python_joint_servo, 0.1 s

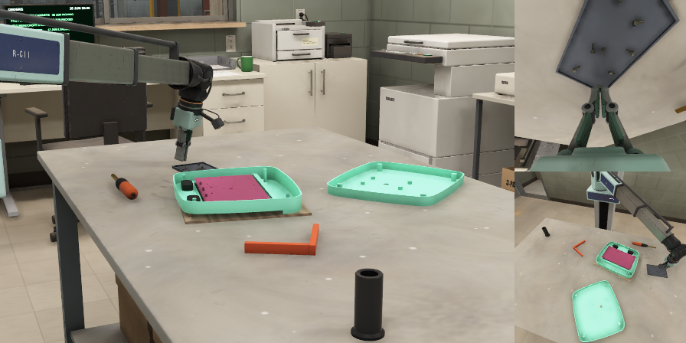R joints -44 81 248 248 13 -82 -90, 686 690 39, -17 16 -97, -74 -67 2, 2. Torso joints 675. Base. Camera 56 -1239 473, 40 89 -23, 91 -41 -1
arm.servo_j([-0.773, 1.417, 0.248, 0.248, 0.224, -1.430, -1.566])
arm.gripper.move(0.002)
torso.move(0.675)
base.move(0.000, 0.000, 0.000)

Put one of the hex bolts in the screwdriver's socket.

arm.servo_j([-0.769, 1.411, 0.232, 0.233, 0.367, -1.457, -1.412])
arm.gripper.move(0.000)
